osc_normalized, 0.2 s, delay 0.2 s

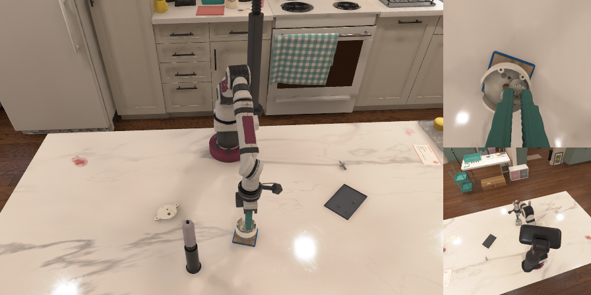R 469 41 87, 0 0 -100, 100 -1 0, 9. Camera 1133 -48 964, -77 1 -64, 3 100 -2

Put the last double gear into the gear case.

[0.004, 0.003, -0.008, 0.000, -0.002, 0.516, 0.99]
